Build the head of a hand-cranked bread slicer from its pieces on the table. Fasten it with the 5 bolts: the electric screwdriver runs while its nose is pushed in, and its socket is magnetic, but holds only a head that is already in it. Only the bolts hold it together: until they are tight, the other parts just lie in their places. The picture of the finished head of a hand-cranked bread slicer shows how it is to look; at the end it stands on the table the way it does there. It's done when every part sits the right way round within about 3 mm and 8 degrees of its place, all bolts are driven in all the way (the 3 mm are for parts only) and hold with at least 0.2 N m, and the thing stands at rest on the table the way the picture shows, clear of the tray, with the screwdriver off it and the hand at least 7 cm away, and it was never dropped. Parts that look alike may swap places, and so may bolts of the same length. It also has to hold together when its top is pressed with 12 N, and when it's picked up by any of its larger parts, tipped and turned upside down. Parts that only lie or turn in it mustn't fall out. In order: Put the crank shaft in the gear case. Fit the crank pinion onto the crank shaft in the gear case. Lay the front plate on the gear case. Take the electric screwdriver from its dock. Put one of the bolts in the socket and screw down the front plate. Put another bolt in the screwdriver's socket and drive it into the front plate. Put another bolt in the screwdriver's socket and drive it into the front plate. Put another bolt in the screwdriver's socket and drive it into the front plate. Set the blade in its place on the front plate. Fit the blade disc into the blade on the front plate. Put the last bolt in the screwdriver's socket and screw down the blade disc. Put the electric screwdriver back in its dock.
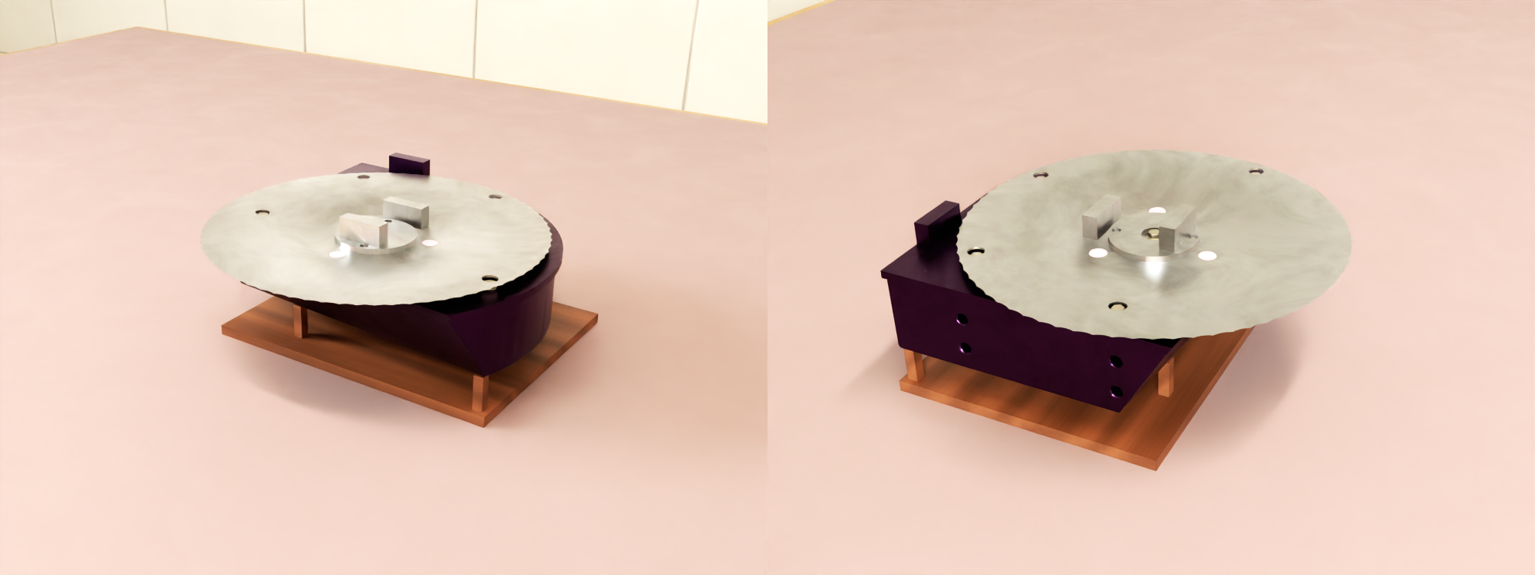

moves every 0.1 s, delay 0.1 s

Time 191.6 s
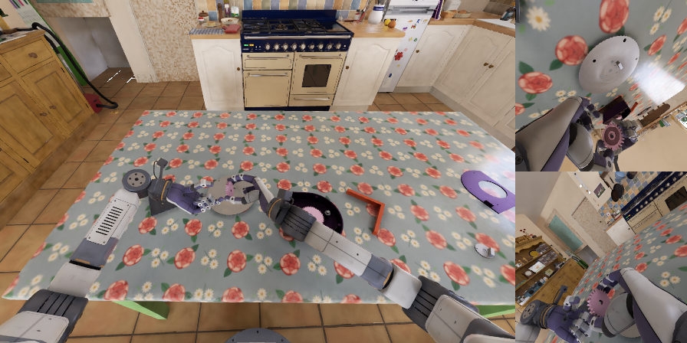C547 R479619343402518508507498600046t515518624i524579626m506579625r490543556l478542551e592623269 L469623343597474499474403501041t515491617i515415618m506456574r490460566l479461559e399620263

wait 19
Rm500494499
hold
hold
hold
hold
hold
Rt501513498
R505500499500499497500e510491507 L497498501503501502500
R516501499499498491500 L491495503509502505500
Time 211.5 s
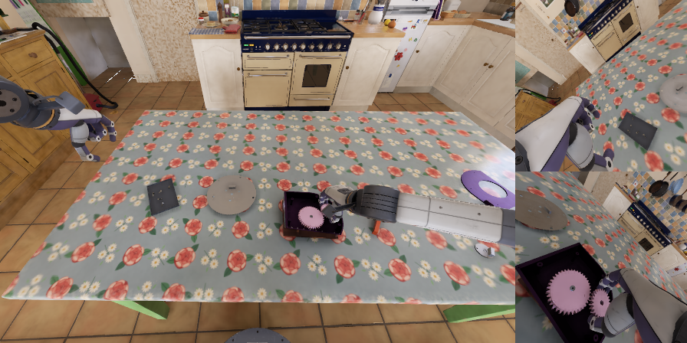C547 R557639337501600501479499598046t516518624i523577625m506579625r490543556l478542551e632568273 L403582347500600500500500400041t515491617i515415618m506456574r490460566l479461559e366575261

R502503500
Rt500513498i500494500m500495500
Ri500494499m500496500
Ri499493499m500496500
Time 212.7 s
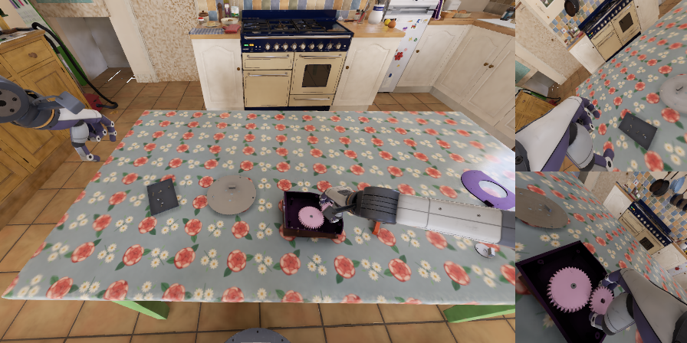C547 R557640336501600501479500598033t516522624i524572625m506568624r489543556l478542551e632568273 L403582347500600500500500400041t515491617i515415618m506456574r490460566l479461559e366575261

Rt500492500i500508500m500509501r500499501l500499501
Rt500492500i500507500m500509501r500500503
Rt499493500i500504500m500507501r500499504l500498505
Rt500497500m500504501r500499505
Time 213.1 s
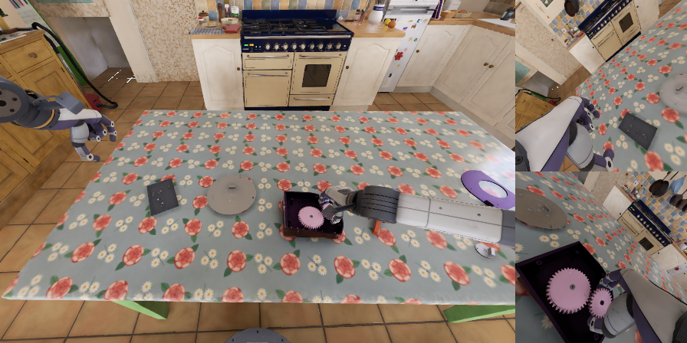C547 R557639336501600501479499598049t515514624i524580625m506577624r489543558l478541552e632568272 L403582347500600500500500400041t515491617i515415618m506456574r490460566l479461559e366575261

Rr500499505l500499505
Rt500501500r500499505l500499504
Rt500499500i500502500m500503500r501499504l500499504
hold
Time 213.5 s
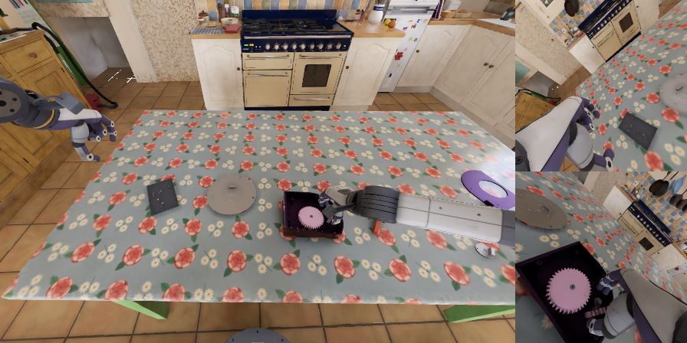C547 R557639336501600501479499598052t515513624i524580625m506580625r490541564l479539558e632568273 L403582347500600500500500400041t515491617i515415618m506456574r490460566l479461559e366575261

R500499500t500497500i500503500m500503500r500499501
R500498500t500498500m500503500
R500497500t500498500i500502500e499496503
R499496500 Le500499499
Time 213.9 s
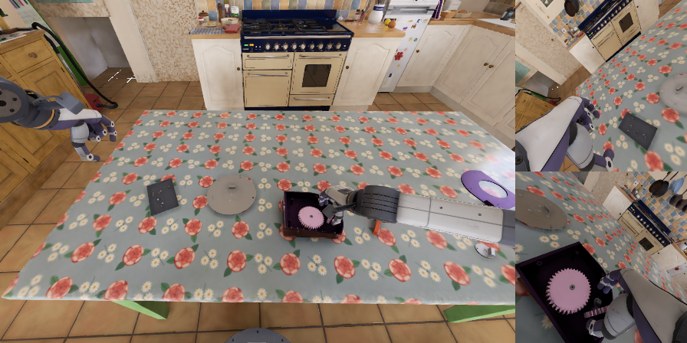C547 R557639336501600501479499598058t515511624i524583625m506583625r490540566l478539560e632567272 L403582347500600500500500400041t515491617i515415618m506456574r490460566l479461559e366575261

R499494500
R500489500
R500486499
R498482498
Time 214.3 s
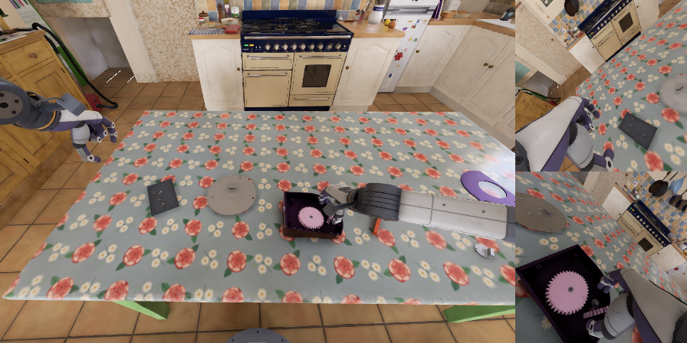C547 R557636336501600501479499598059t515510624i524584625m506584625r490540566l478539560e632565273 L403583347500600500500500400041t515491617i515415618m506456574r490460566l479461559e366575261

R496483496
R496484497
R497489498
R499495499
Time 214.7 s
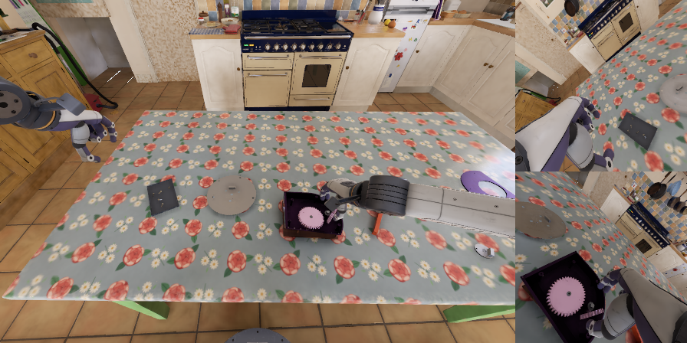C547 R556629335501600501479499598059t515510624i524584625m506584625r490540566l478539560e633563272 L403583347500600500500500400041t515491617i515415618m506456574r490460566l479461559e366575261

hold
hold
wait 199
R500500500500498500500t500502500i500499500m500499500
R502500500500492500500t500509499i500495500m500496499r500500499l501500499
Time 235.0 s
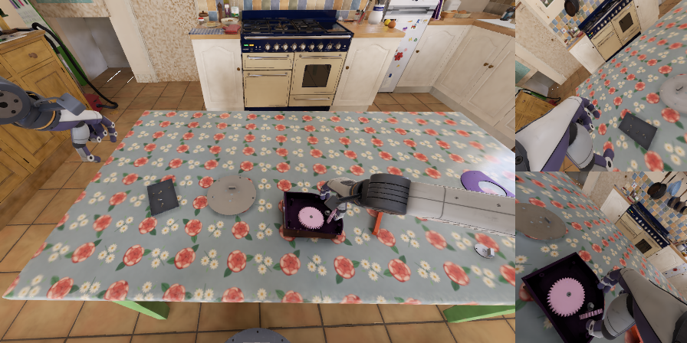C547 R556628335501600501479499598059t515510624i524584625m506584625r490540566l478539560e633563272 L403583347500600500500500400041t515491617i515415618m506456574r490460566l479461559e366575261

R503500499499485500500t501519498i499491500m500491499r500500497l501500497
R504500499499481500500t502531494i499484499m500485497
R504500499500480500500t502530492i499483497m500484496r500500497l501500497
R504500499500480501500t502528490i499482496m499483496r500500497l501500497
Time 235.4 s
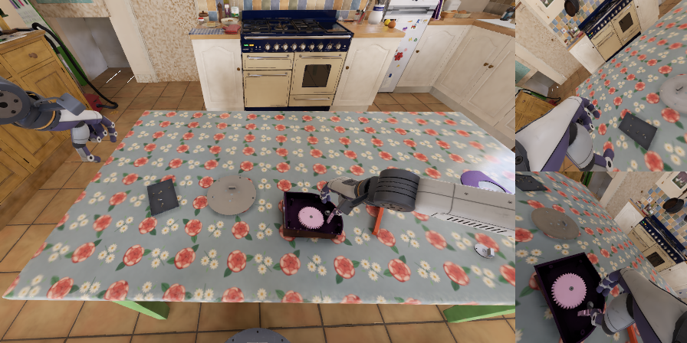C547 R557628335501600500458500591024t516533621i523571625m506572623r490540563l479539557e635561269 L403583347500600500500500400041t515491617i515415618m506456574r490460566l479461559e366575261

R504501499500480501500t501513496
R503501499499479500500t500500502i500495500m500495501r500500497l500500498
R503501499499480500500t499491505i500499501m500500502r500501497l500500498
R502500501500483500500t498477508i501507503m501507505r500500502l499501504
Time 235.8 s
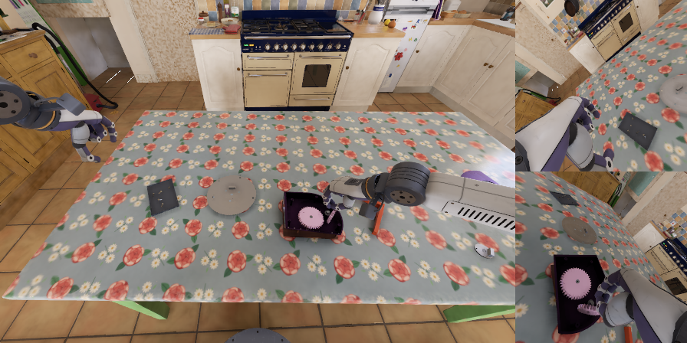C547 R558629334501600500433501574000t517549617i522560623m506559621r490540560l479539554e636559266 L403583347500600500500500400041t515491617i515415618m506456574r490460566l479461559e366575261

R502501501500487500500
R501500500500493500500i501506502
Rr500500502l500500502
Rr500500502
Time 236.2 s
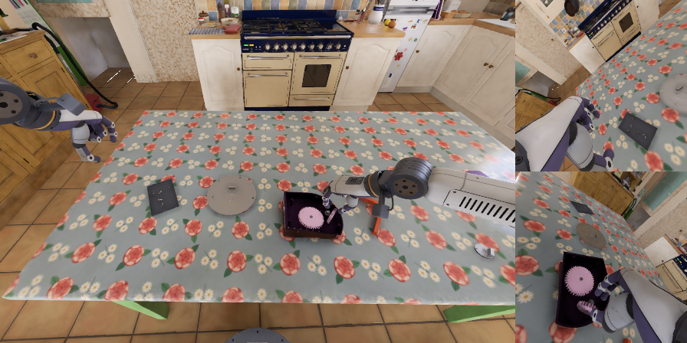C547 R559629334501600500422500563023t515528624i523566625m506566625r490540562l478540558e636559266 L403583347500600500500500400041t515491617i515415618m506456574r490460566l479461559e366575261

Rr500500502
Rr500500502
Rr500500502l501500501
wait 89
R500501500
R499502498504500497500t500501500
R497504495508500493500
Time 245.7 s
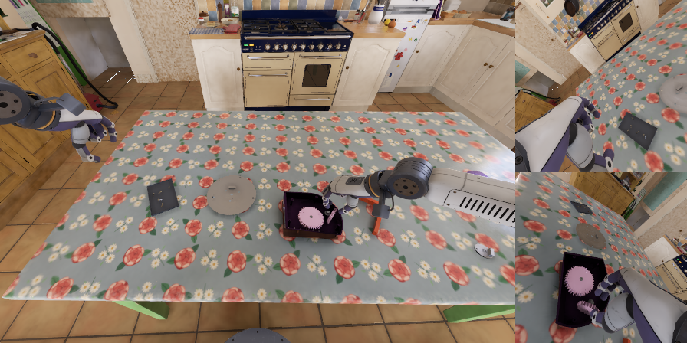C547 R559629334501600500422500563025t515527624i524566625m506566625r490540566l479539560e636559266 L403583347500600500500500400041t515491617i515415618m506456574r490460566l479461559e366575261

R496505493511500490500i500499500
R496505493512500490500t500501500m500499500
R496505494512500490500
R497505495512500491500
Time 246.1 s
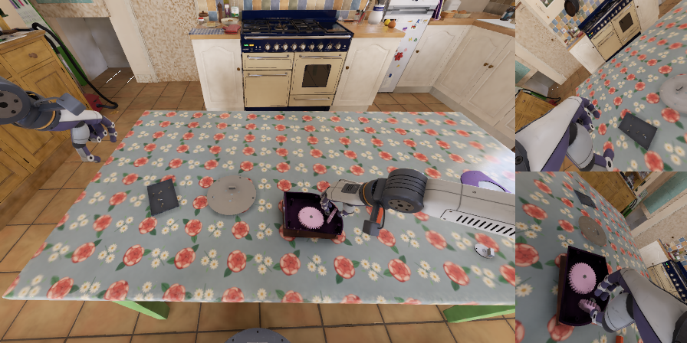C547 R558631332513598514423501563023t515528624i524566625m506566625r490540566l479539560e636560266 L403583347500600500500500400041t515491617i515415618m506456574r490460566l479461559e366575261

R498506498509499494500i500499500
R500507500504499497500i500501500
R501508502501500499500t500501500i500499500
R502509502m500499500
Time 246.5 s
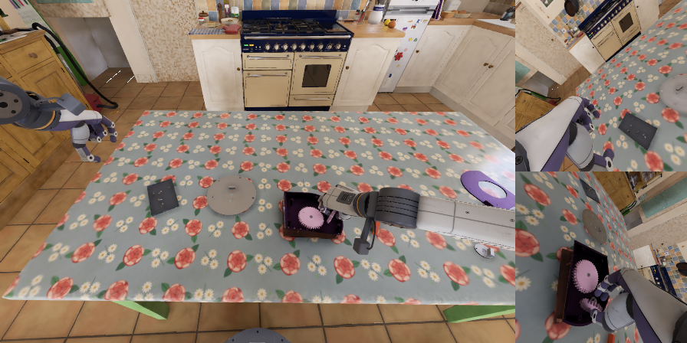C547 R558633332521594526422500563022t515528624i524565625m506565625r490540566l479539560e636563266 L403583347500600500500500400041t515491617i515415618m506456574r490460566l479461559e366575261

R502509502t500504499i500498499m500498499l500500499
R502508502t499500500i500499500m500499500l500499500
R502505502
R501503501
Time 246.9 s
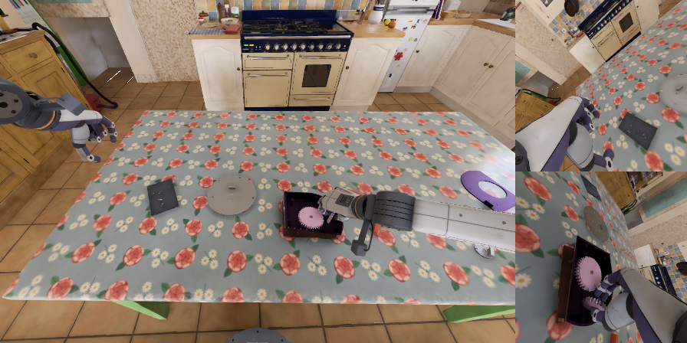C547 R558637333521594526422500563018t515531624i523564625m506564625r490540566l479539559e635564267 L403583347500600500500500400041t515491617i515415618m506456574r490460566l479461559e366575261

hold
Rm500501500
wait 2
Rt500502500i500499500m500500501
Rt501507498i500497499m500497499r500501499l500501499
Rt501513496i499494498m500494498r500500497l501500497
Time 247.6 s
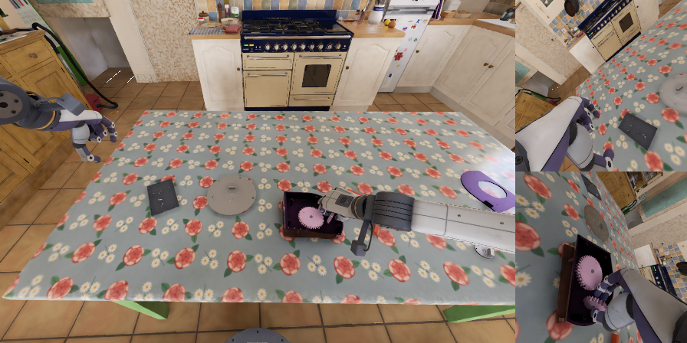C547 R558637333522594526422500563019t515530624i524564625m506563625r490540566l479539560e635564267 L403583347500600500500500400041t515491617i515415618m506456574r490460566l479461559e366575261

Rt502516495i499492498m500492497l501500497
Rr500500497l501500497
Rr500500497l501500497
Ri500495499m499496499r500500497
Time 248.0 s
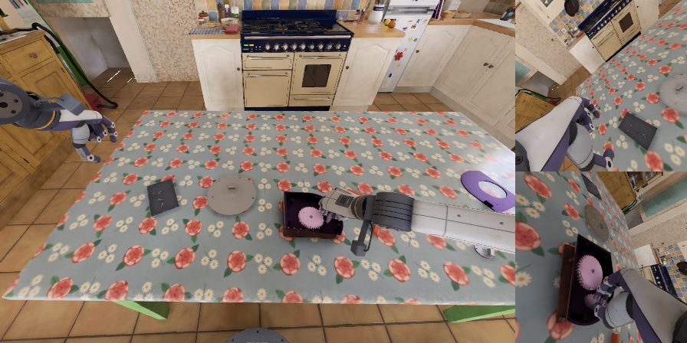C547 R559637333522594526422500563003t516540621i523558624m506558623r490540562l479539556e635564267 L403583347500600500500500400041t515491617i515415618m506456574r490460566l479461559e366575261

Rt500508498m499495499r500500497l500500498
Rr500500497l500500498
Rt500509497i499494498m500494498l500500498
Rt501510497r500501498l500501498
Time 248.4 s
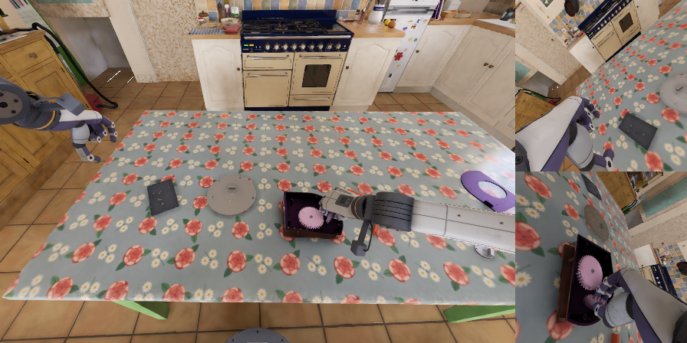C547 R559637333522594526422500563003t516540622i524558624m506558624r490540559l479539554e635564267 L403583347500600500500500400041t515491617i515415618m506456574r490460566l479461559e366575261

hold
Rt501511496
Ri499494498m500494498r499501499l500501499
hold
Rr500501499l500501499
Rm499493497r500502499l500501499
hold
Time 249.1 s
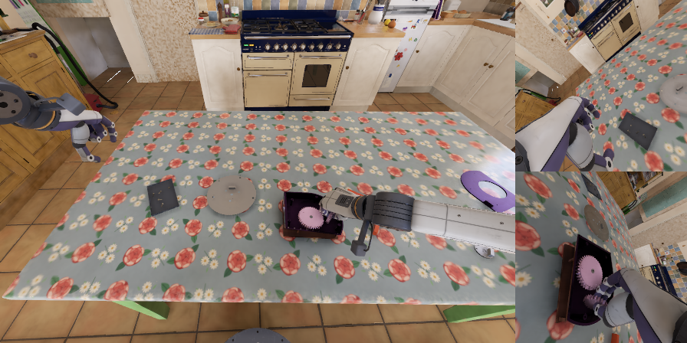C547 R559637333522594526422500563002t516540622i523557624m507557624r490541557l478541551e635564267 L403583347500600500500500400041t515491617i515415618m506456574r490460566l479461559e366575261

hold
hold
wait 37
Rt502511496
hold
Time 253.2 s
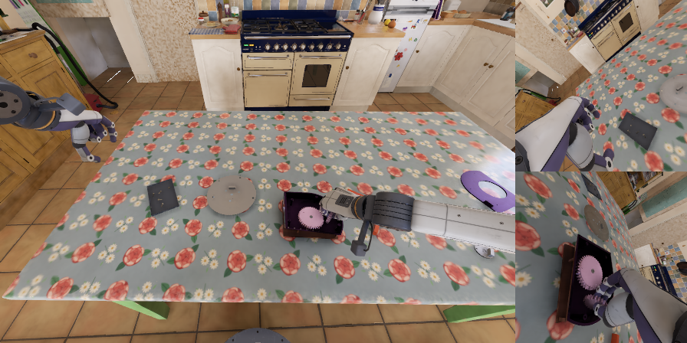C547 R559637333522594526422500563002t516540622i523557624m506557624r490543556l478542551e635564267 L403583347500600500500500400041t515491617i515415618m506456574r490460566l479461559e366575261

hold
Rt501511496
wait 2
Rm500493496
hold
Lt500501501i500498502m500500502
Lt501506504i502492505m499498516
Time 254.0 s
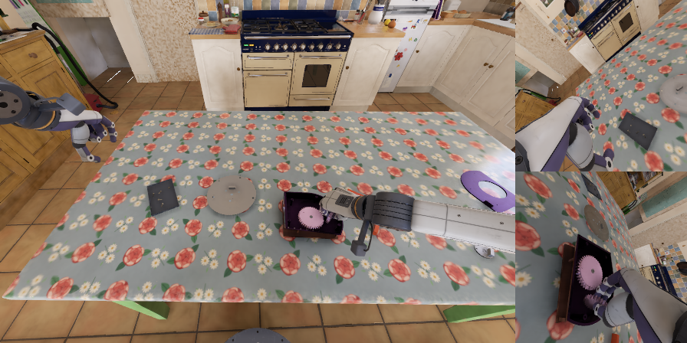C547 R559637333522594526422500563002t516540622i523557624m507557624r490543556l478542551e635564267 L403583347500600500500500400041t515491617i515415618m506456574r490460566l479461559e366575261

Lt501513507i504485507m498485537
Lt496517505i505486505m499453547
Lt498514502i506490501m501442534
Lt502508500i505495500m502457514
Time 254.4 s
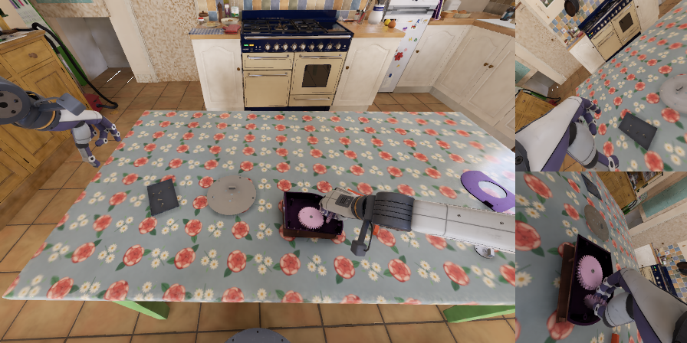C547 R559637333522594526422500563002t516540622i523557624m507557624r490543556l478542551e635564267 L403583347500600500500500400068t515504624i518399625m504442611r490460566l479461559e366575261

Lt503503499m502477501
Li502498500
Lm500495500
hold
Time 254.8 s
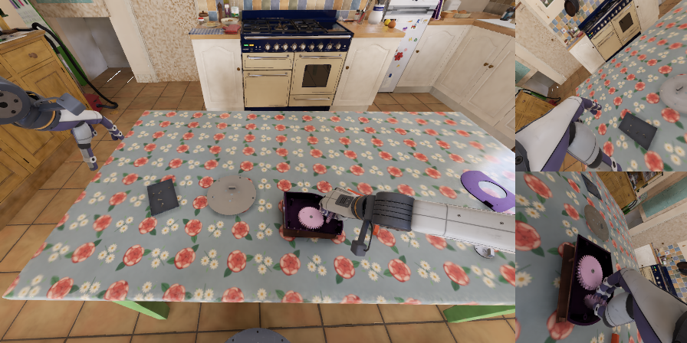C547 R559637333522594526422500563002t516540622i523557624m507557624r490543556l478542551e635564267 L403583347500600500500500400096t516511623i523394624m507395625r490460566l479461559e366575261

hold
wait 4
R500499500 L501501500500501501500
R501497499 L509504501501507503500
R502495499 L518507501501515506500
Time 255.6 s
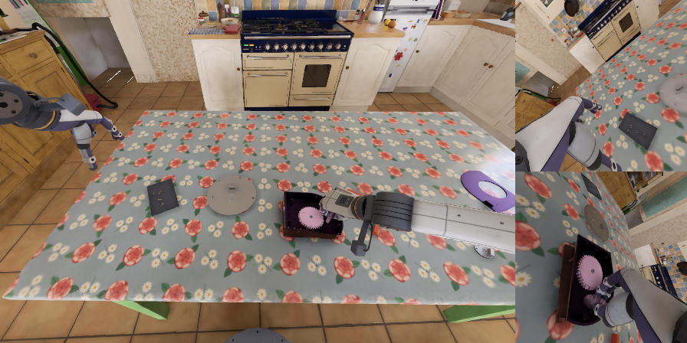C547 R559637333522594526422500563002t516540622i523557624m507557624r490543556l478542551e635564267 L403583347500600500499500400096t516512623i524395625m506394625r490460566l479461559e366575261

R503493498 L528510502502523509500
R502491498 L534512503503528511500t499499501i500501500m500502500
R502487499 L536513502504530512500
R501483500 L536513502505532512500t500497502i500502501m500504500
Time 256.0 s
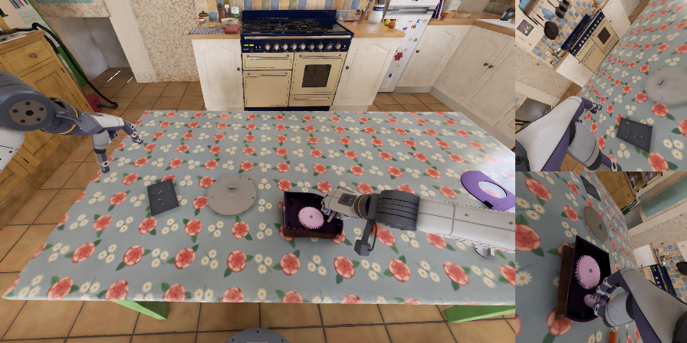C547 R559634332522594526422500563002t516540622i523557624m507557624r490543556l478542551e636563265 L413587348488599504470500405096t516512623i524396625m506394625r490460566l479461559e368578265

R500480499 L536513501507532511500t500497501
R499478499 L536513502508531510500t500496501i500501499m500505500
R497475500499502500500 L536513502509530508500t500496501i499500500m500501500
R494474504497506500500e497490510 L535514502510531507500t500492502i500503501m500504500r500499498l500500499
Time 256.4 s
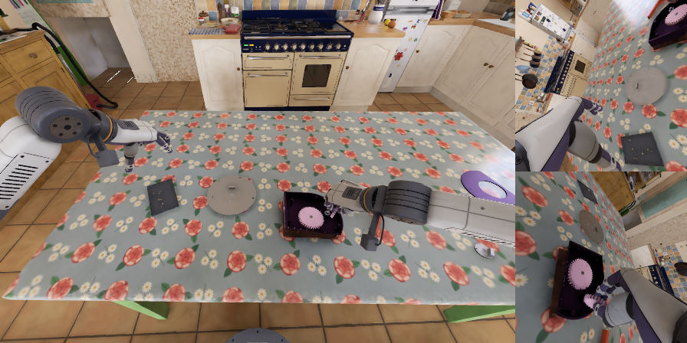C547 R560626332522594526422500563002t516540622i523557624m507557624r490543556l478542551e637560263 L428592349477595522430499429095t515508624i524399626m506398625r490460566l479461559e372583270

R488481509494514501500 L534515501511531507500t500486502i500506501m500507500r500500497l500500497e506512502
R481491513492522503500e483498541 L533515501512531505500l501500497
R478497514490525504500 L533516502512531504500t500488501i500506501m500506500r500500497
R478495515490526504500 L532514504513532502500t500495500i500503500r500500497l501499498
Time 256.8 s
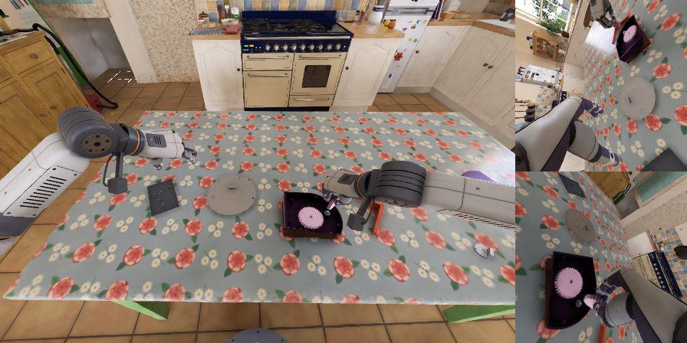C547 R555618334523596514436504576002t516540622i523557624m507557624r490543556l478542551e633558273 L443598351483587546406499467075t515495627i523405627m506405625r490460564l479461557e375588272

R479499512490526505500 L531514503513531501500t500493499i500504500m500504500r500500497l500500498
R479500512492526506500 L531512503513531499500t500498499i500502499m500502500r500500497l500500498
R479501513493526507500 L531514504513531498500t500495499i500503499m500504500r500500497l500500498
R479501514493526508500i499495499 L531516505513531497500i500504499m500504500l500500498
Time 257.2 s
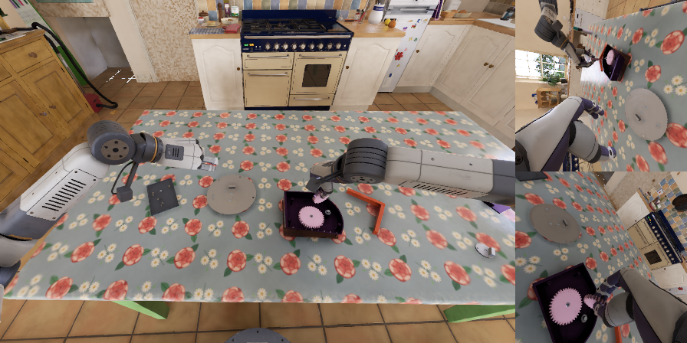C547 R546617339517598493468512594002t516540622i523557624m507557624r490543556l478542551e623558289 L458602353507577564401499512063t515488626i523410627m506409625r490460560l479460554e379593273

R480501513493525508500 L531516505513531495500t500493498i500506499m500507499r500499497l500499498
R480500511494525509500t501512496e480503519 L531515504512532494500t500490498i500508499m500509499l500499498
R479500511496526510500i499494498 L532514505511532493500t500508499i500501499m500501500r500500508l500501507
R480500512497526510500 L532512507510531492500
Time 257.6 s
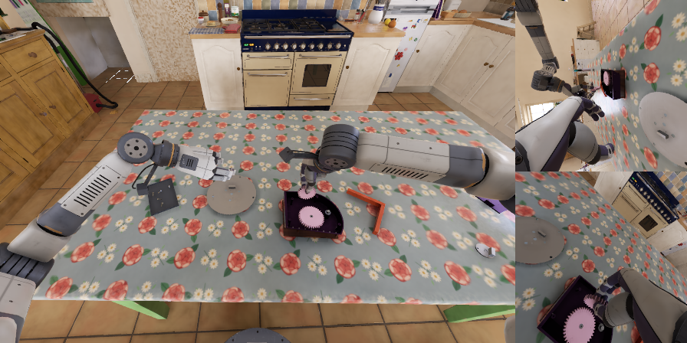C547 R536617344499598479503521598002t516540622i523557625m507557624r490543556l478542551e614560298 L473609355542563565416499555049t515481624i523416625m506416625r491459557l479459552e387600278

R481499512497526510500m499492497 L530512508509530491500
R482497511498525510500 L527512507508528491500l500500502
R481498510499525511500 L521510505506522493500
R479499509500526511500e485507509 L516507502504515495500
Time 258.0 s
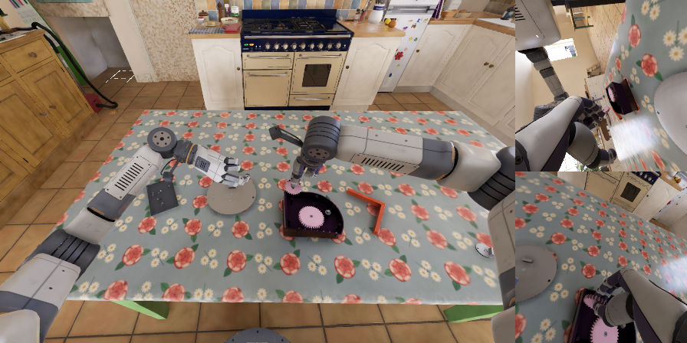C547 R527616349477595480535528589002t516540623i523557625m507557624r490543556l478542551e607563304 L486613357575548547447499585062t515491624i523415625m506415625r490460566l479461559e402606288

R480499509502526511500 L508503501502507498500
R479499509503526511500
R480501508503526510500 L500500500500500500500
R480500508504526510500
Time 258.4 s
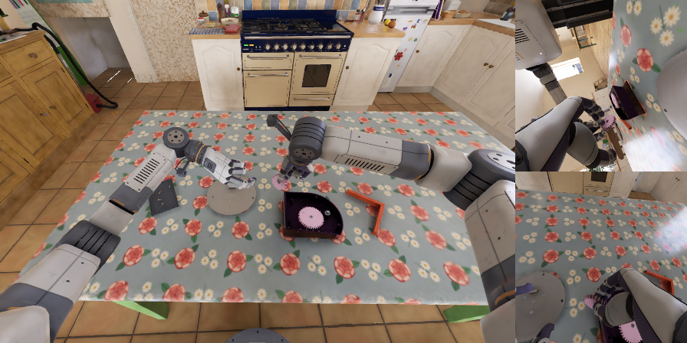C547 R517617353456590494561534571002t516540623i523557625m507556624r490543556l478542551e600568307 L491615357583542537460498592062t515492624i523415625m506415625r490460566l479461559e408606292

R480500507505525509500e481509508
R480499506506524509500
R483499505505520507500
R487500505504515505500
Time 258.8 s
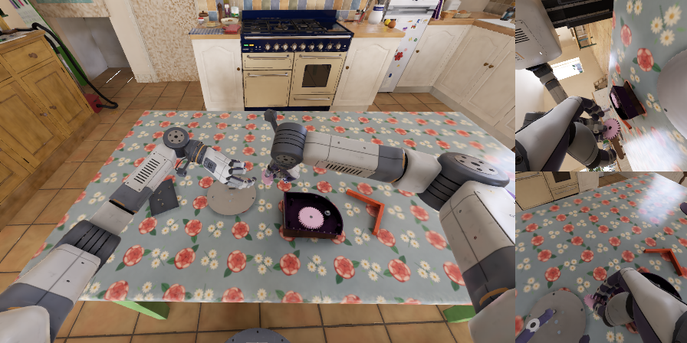C547 R508617357447583518578540548002t516540623i523557625m507556624r490543556l478542551e592573311 L491616357583542537460498592062t515492624i523415625m506415625r490460566l479461559e409606292

R493500503502508503500
hold
R500500500
hold
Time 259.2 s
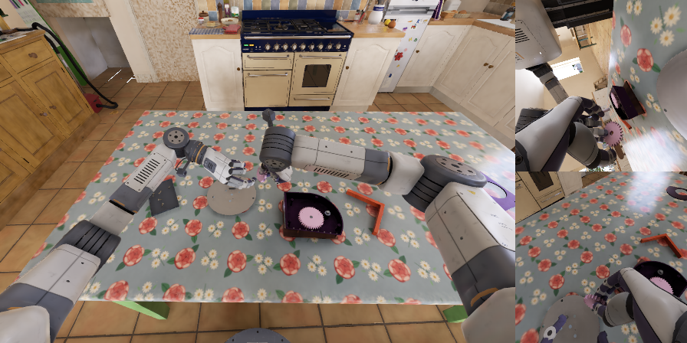C547 R505616359446579529582543538002t516540623i523557625m507556624r490543556l478542551e588575312 L491616357583542537460498592062t515492624i523415625m506415625r490460566l479461559e409606292

hold
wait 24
Rt500512495
hold
hold
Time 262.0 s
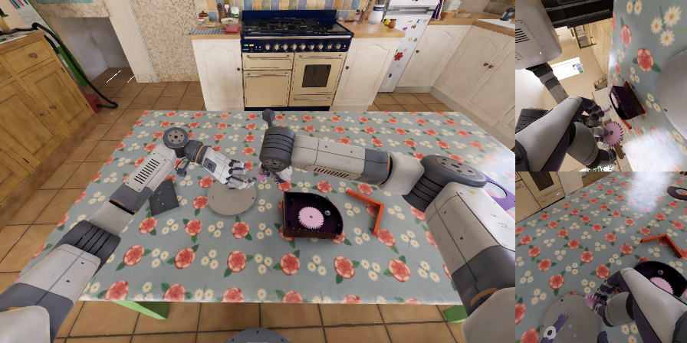C547 R505616359446579528582543538002t516540623i523557625m507556624r490543556l478542551e588575312 L491616357583542537460498592062t515492624i523415625m506415625r490460566l479461559e409606292

hold
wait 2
Ri500495498
hold
hold
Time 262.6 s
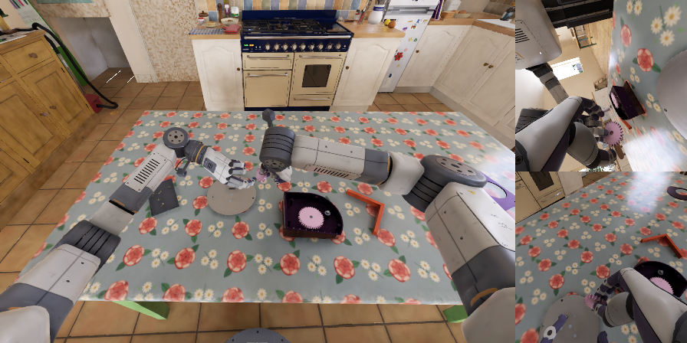C547 R505616359446579528582543538002t516540623i523557625m507557624r490543556l478542551e588575312 L491616357583542537460498592062t515492624i523415625m506415625r490460566l479461559e409606292

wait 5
Rt501512495
hold
hold
Rt501512496
hold
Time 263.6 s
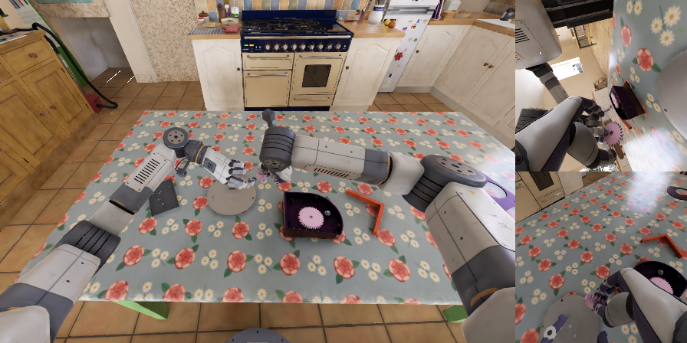C547 R505616359446579528582543538002t516540622i524557625m507557624r490543556l478542551e588575312 L491616357583542537460498592062t515492624i523415625m506415625r490460566l479461559e409606292

hold
hold
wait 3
Rt502512495
hold
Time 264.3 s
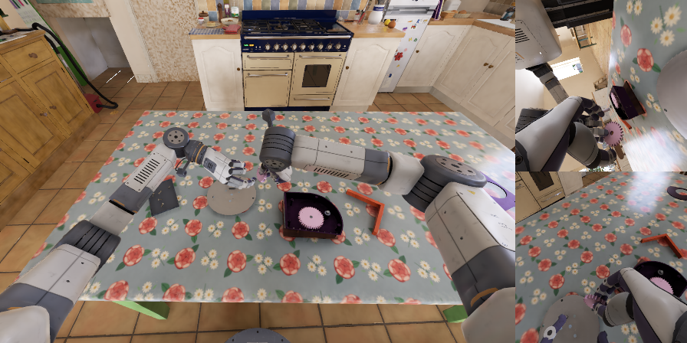C547 R505616359446579528582543538002t516540623i524557625m507557624r490543556l478542551e588575312 L491616357583542537460498592062t515492624i523415625m506415625r490460566l479461559e409606292

hold
hold
Ri499494498
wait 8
Rt501512496
hold
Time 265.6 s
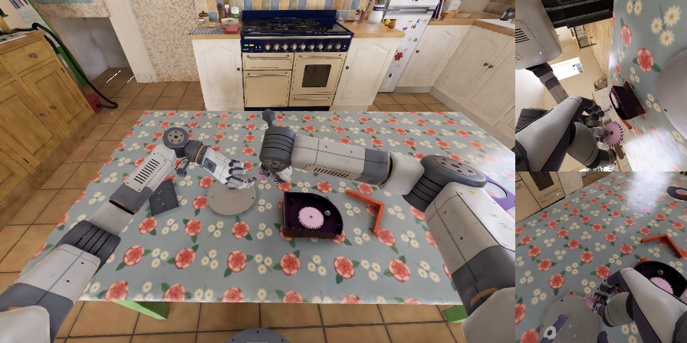C547 R505616359446579528582543538002t517540623i524557625m507557624r490543556l478542551e588575312 L491616357583542537460498592062t515492624i523415625m506415625r490460566l479461559e409606292

hold
hold
Rt501512495
hold
hold
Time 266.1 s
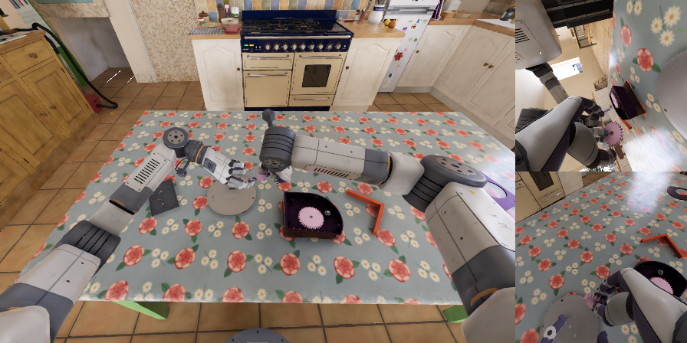C547 R505616359446579528582543538002t516540623i524557625m507557625r490543556l478542551e588575312 L491616357583542537460498592062t515492624i523415625m506415625r490460566l479461559e409606292

hold
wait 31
L504502500500501500500
L512505501500503500500
L517506502500504500500
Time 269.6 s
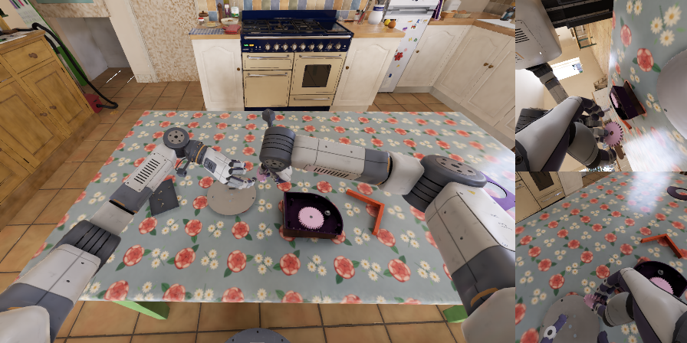C547 R505616359446579528582542538002t516540623i524557625m507557625r490543556l478542551e588575312 L492616357583542537460498592062t515492624i523415625m506415625r490460566l479461559e409606292

L517504503
L514504504500501500500
L512504503
L509505502
